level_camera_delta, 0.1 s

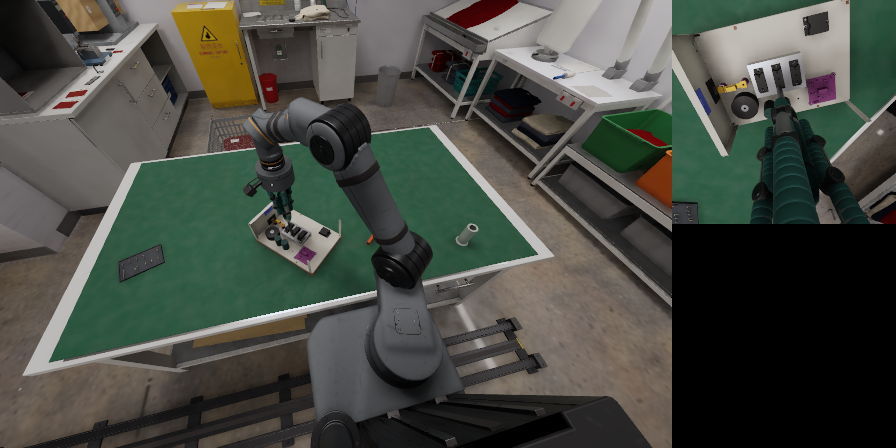R -170 587 492, 0 100 -1, 100 0 -4, 30. Base. Camera 772, 0 80 60, 100 0 0

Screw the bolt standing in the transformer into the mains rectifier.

R500497499500500500471 B500500500
